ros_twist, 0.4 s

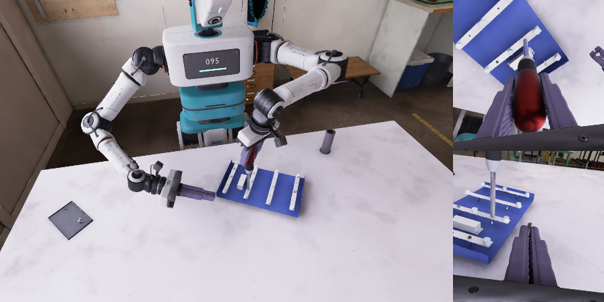R 487 -72 86, 25 93 -26, 97 -26 0, 2. L 438 69 195, -23 -14 -96, 51 -86 0, 35. Base. Camera 1037 -87 801, -73 10 -68, 17 98 -4

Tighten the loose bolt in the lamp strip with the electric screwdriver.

right_twist: {linear: {x: 0.000, y: 0.000, z: 0.000}, angular: {x: 0.00, y: 0.00, z: 0.00}}
right_gripper: {position: 0.000}
left_twist: {linear: {x: 0.006, y: 0.002, z: -0.019}, angular: {x: 0.00, y: 0.00, z: 0.00}}
left_gripper: {position: 0.025}
cmd_vel: {linear: {x: 0.000, y: 0.000}, angular: {z: 0.000}}
